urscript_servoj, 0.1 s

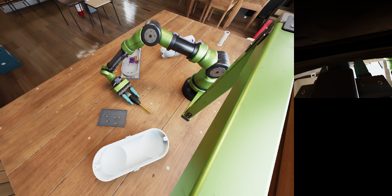R joints -25 67 15 69 -22 122 -11, 247 297 18, -89 0 -45, 0 -100 0, 46. Camera 21 450 528, 30 -36 -88, -77 -64 0
servoj([-0.4385, 1.1715, 0.2702, 1.2085, -0.3917, 2.1302, -0.1906])
rq_move(130)

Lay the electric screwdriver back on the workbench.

servoj([-0.4369, 1.1803, 0.2684, 1.1709, -0.4018, 2.1422, -0.1913])
rq_move(125)
